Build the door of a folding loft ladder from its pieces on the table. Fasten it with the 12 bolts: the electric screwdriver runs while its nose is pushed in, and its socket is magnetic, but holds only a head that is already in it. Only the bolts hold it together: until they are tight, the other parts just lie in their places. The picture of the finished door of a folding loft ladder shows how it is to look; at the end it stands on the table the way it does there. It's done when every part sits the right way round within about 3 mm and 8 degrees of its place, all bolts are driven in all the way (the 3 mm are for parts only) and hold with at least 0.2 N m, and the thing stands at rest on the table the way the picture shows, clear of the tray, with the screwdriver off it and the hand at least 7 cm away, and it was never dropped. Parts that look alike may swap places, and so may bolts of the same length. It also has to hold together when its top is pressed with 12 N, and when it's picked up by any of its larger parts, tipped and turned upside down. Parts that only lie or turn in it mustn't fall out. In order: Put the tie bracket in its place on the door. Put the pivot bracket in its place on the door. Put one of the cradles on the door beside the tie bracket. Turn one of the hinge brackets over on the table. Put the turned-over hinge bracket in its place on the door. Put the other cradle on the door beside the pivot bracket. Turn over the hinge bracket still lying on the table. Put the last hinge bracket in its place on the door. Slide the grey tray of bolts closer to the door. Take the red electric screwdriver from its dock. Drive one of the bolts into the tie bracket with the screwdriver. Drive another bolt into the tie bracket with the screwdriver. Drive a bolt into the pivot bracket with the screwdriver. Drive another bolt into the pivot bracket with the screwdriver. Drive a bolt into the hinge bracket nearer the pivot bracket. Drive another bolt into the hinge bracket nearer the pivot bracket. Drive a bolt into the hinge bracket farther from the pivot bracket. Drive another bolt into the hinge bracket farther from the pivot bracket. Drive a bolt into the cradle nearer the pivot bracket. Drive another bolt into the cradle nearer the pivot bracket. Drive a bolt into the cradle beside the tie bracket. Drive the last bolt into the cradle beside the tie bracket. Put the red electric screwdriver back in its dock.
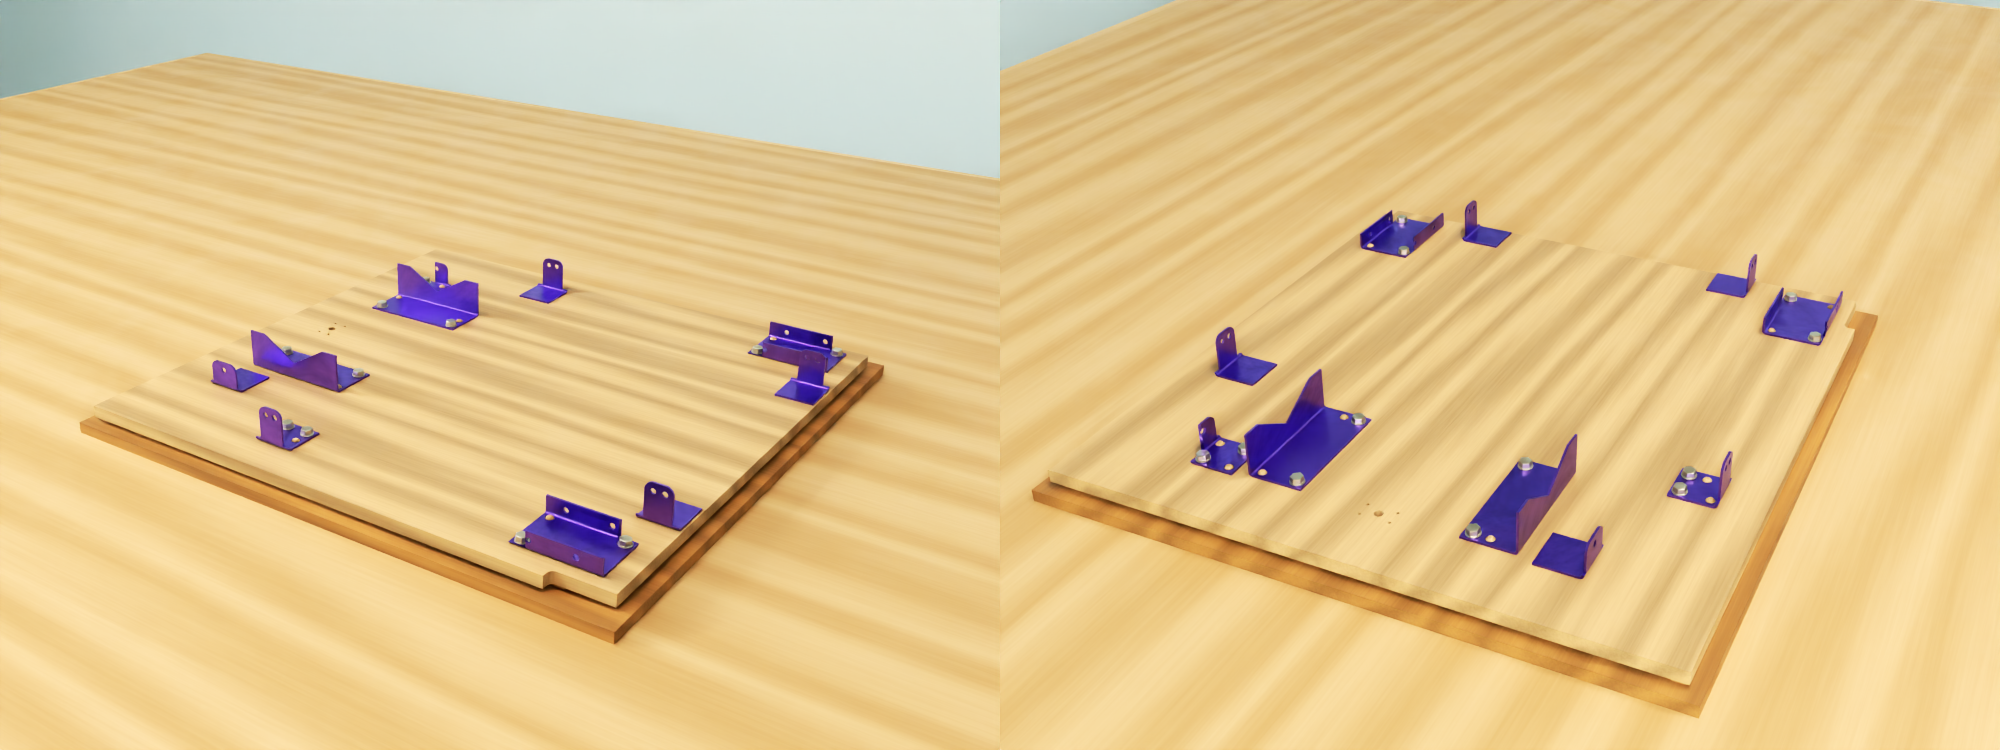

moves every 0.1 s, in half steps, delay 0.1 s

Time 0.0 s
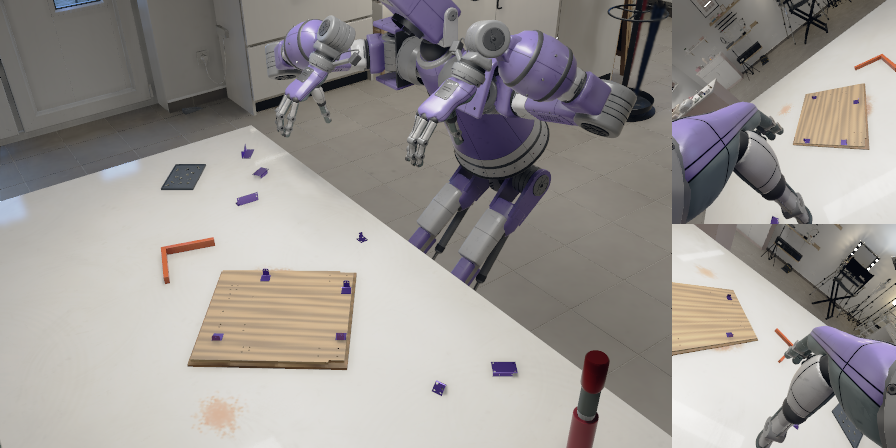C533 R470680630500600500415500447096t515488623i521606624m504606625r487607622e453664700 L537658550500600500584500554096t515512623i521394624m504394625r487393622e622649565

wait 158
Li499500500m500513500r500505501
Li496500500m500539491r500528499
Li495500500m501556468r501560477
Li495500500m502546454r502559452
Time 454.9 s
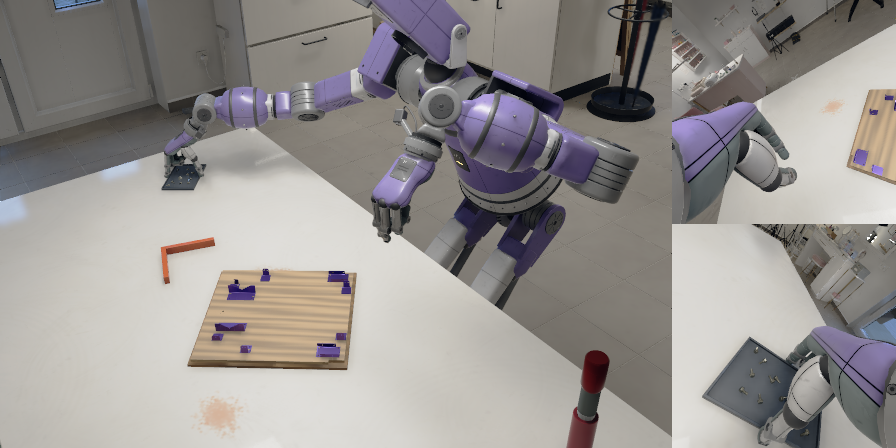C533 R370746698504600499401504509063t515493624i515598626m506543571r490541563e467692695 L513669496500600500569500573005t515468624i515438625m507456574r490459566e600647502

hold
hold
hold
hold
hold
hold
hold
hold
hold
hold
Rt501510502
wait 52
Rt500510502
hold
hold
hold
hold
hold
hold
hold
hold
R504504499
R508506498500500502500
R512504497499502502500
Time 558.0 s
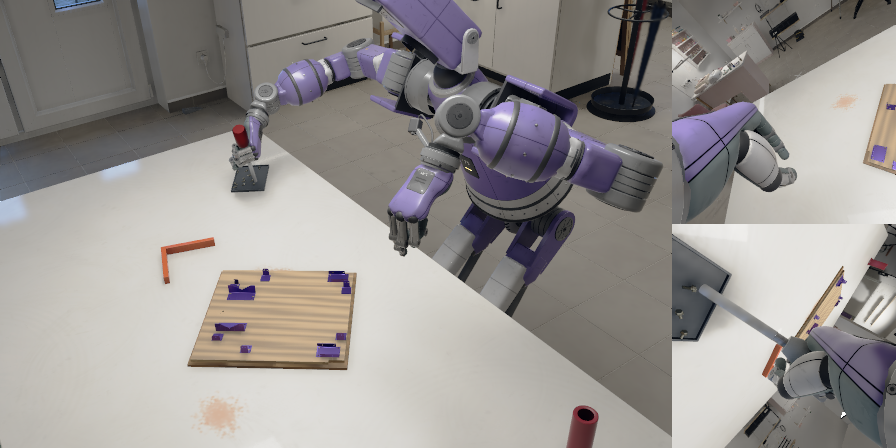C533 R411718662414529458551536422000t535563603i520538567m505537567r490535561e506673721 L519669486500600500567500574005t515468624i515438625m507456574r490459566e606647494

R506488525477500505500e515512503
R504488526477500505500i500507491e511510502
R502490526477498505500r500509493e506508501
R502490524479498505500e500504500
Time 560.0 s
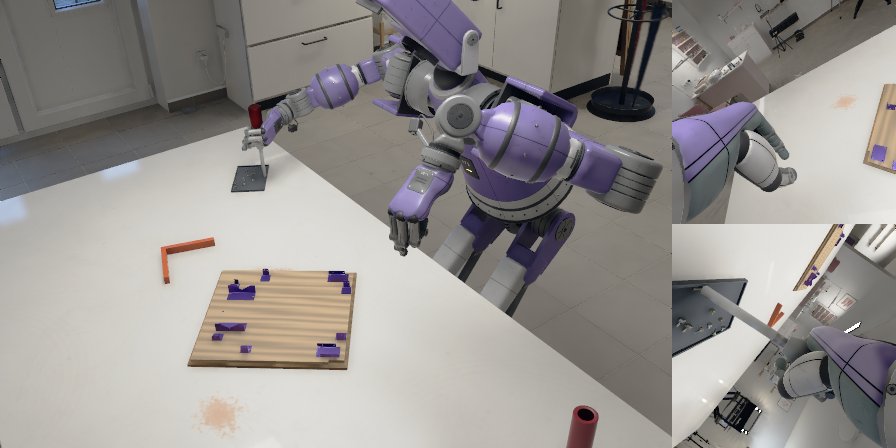C533 R416715689401510490512515402000t535564603i520538567m506537567r491535560e527678725 L519669486500600500567500574005t515468624i515438625m507456574r490459566e606647494

R502504545500526500500
R504504544500526500500i501507491
R506504546502526500500
R508504541502524500500m499508494
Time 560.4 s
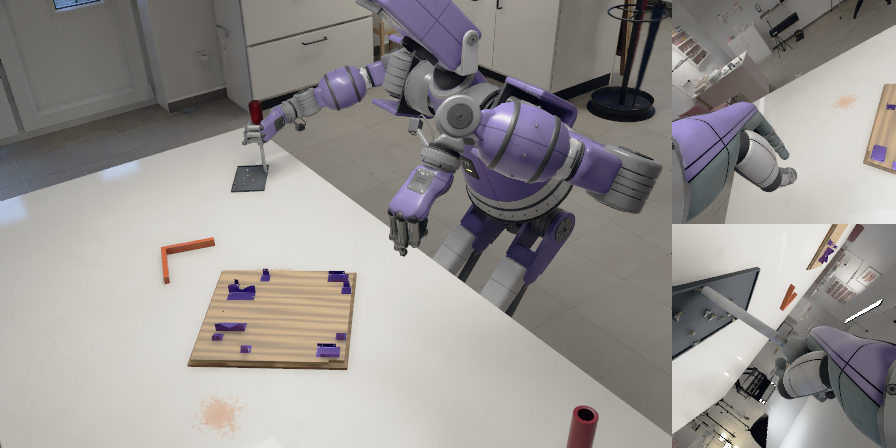C533 R416715698401509508493514401000t535564603i520538567m506537567r491535560e533680724 L519669486500600500567500574005t515468624i515438625m507456574r490459566e606647494

R507504539502522500500
R506504534500514498500
R504504526500506498500
R503504520501502498500
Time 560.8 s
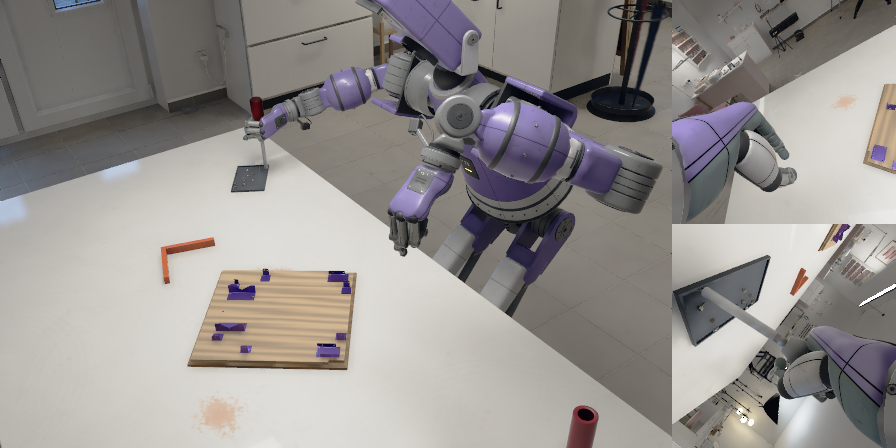C533 R416715706403509521481514403000t535564603i520538567m505537567r491535560e537682723 L519669486500600500567500574005t515468624i515438625m507456574r490459566e606647494

R504504518
R503502514
Rm500508494r498510494
R503498503
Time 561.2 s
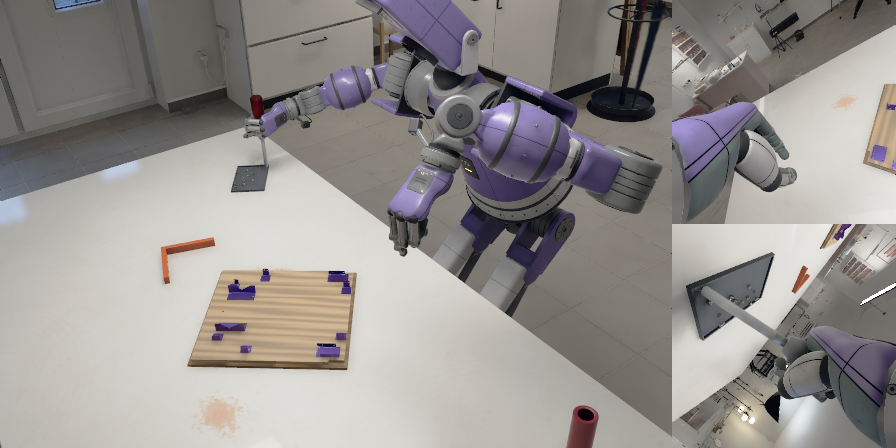C533 R416715709403508521480514403000t535564603i520538567m505537567r491535560e538682723 L519669486500600500567500574005t515468624i515438625m507456574r490459566e606647494

R502494500i500507490
R496496484515500492500r499510494
R489504463530498487500
R479510445543496482500
